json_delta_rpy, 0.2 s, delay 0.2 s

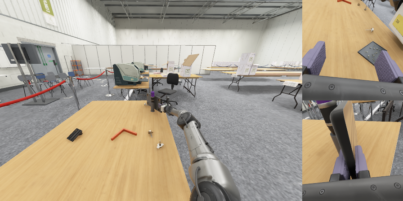R 243 -1044 859, 65 -75 -6, -76 -66 1, 13. L 381 319 893, 0 -100 -9, -100 0 7, 94. Base. Head -80 22. Camera 176 -91 1292, 16 -92 -37, -99 -17 0

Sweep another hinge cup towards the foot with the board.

{"right": {"position": {"x": -19.0, "y": 18.4, "z": 4.5}, "rotation": {"roll": 0.0, "pitch": 0.1, "yaw": -0.6}, "grip": 0.00}}
